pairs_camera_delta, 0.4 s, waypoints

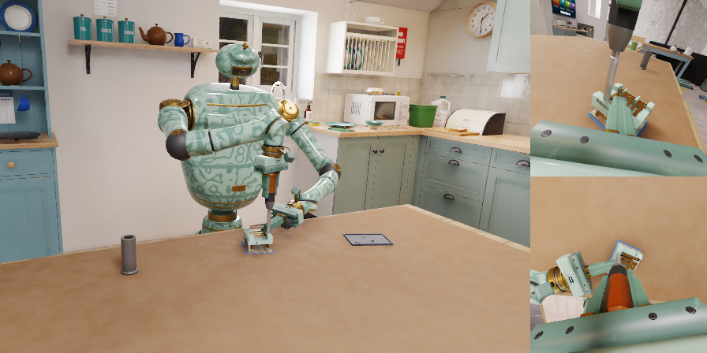R 14 51 1338, -7 97 24, -66 14 -74, 29. L 10 165 1393, -66 33 -67, -74 -18 64, 0. Base. Camera 549, 4 -97 -23

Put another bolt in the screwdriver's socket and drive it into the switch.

R: position x=+0 y=+4 z=+1 rotation rx=+0.3 ry=+0.1 rz=-0.1 grip=-10 | L: position x=+0 y=+2 z=+0 rotation rx=+0.4 ry=+0.0 rz=-0.3 grip=+2 | base forward=+0 left=+0 turn_left=+0.0
